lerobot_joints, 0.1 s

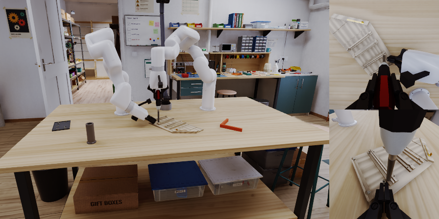R joints 117 -21 -114 159 77 37 -162, 326 -145 793, 0 82 -57, 100 0 0, 2. L joints -57 -35 101 108 37 69 32, 337 -105 952, 0 1 -100, 0 -100 -1, 28. Camera 1562 -283 1245, -94 17 -30, 17 98 0
{"right_j1.pos": 117.5, "right_j2.pos": -21.3, "right_j3.pos": -113.7, "right_j4.pos": 159.4, "right_j5.pos": 77.1, "right_j6.pos": 37.2, "right_j7.pos": -161.6, "right_grip.pos": 2, "left_j1.pos": -56.8, "left_j2.pos": -35.2, "left_j3.pos": 101.2, "left_j4.pos": 107.6, "left_j5.pos": 36.8, "left_j6.pos": 69.3, "left_j7.pos": 32.0, "left_grip.pos": 32}

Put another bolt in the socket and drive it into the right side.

{"right_j1.pos": 117.7, "right_j2.pos": -21.4, "right_j3.pos": -113.7, "right_j4.pos": 159.3, "right_j5.pos": 77.4, "right_j6.pos": 36.7, "right_j7.pos": -161.6, "right_grip.pos": 0, "left_j1.pos": -56.4, "left_j2.pos": -34.1, "left_j3.pos": 99.4, "left_j4.pos": 104.8, "left_j5.pos": 35.1, "left_j6.pos": 72.6, "left_j7.pos": 33.1, "left_grip.pos": 0}
